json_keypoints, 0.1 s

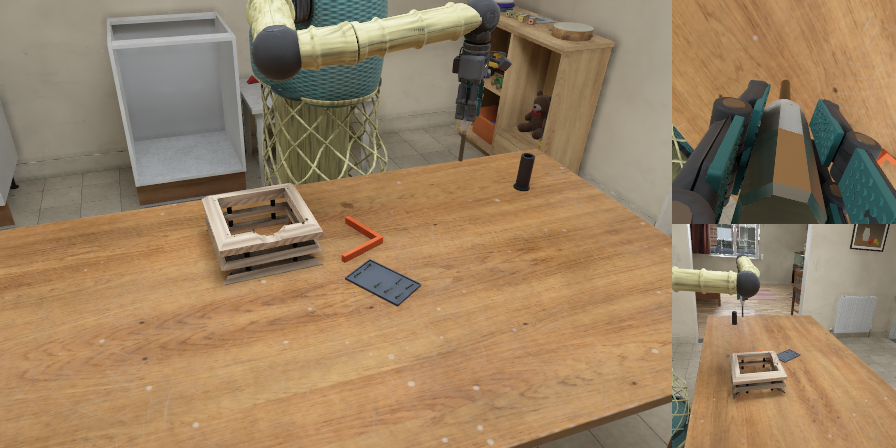R 650 68 289, 0 1 -100, 59 -81 -1, 31. Base. Camera 1705 -862 816, -74 39 -54, 46 89 1
{"arm": {"points": [649.6, 66.7, 409.0, 634.8, 89.1, 289.2, 665.1, 47.8, 288.7]}, "base": [0.0, 0.0, 0.000]}

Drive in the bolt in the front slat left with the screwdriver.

{"arm": {"points": [652.7, 14.3, 410.7, 646.5, 24.2, 290.9, 657.8, 7.1, 290.6]}}
